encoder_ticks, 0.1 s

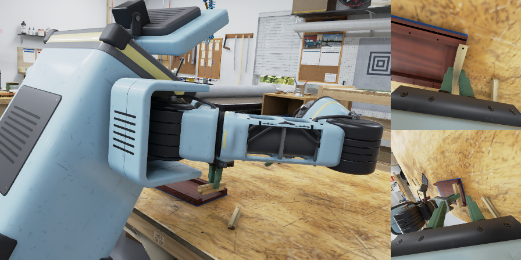R joints 119 49 -87 94 -56 61 37, 553 -138 184, 0 71 -71, -1 -71 -71, 44. L joints 117 13 -97 89 92 -83 -100, 487 10 55, -8 0 -100, 7 -100 0, 14. Torso joints 359. Base. Camera -303 -718 447, 67 71 -19, 73 -68 6
3400,2600,1053,3115,1406,2746,2468,44,3381,2199,942,3058,3094,1109,905,14,359,0,0,2048

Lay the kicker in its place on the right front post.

3402,2600,1054,3115,1406,2746,2469,44,3387,2197,930,3055,3099,1121,903,0,358,0,0,2048
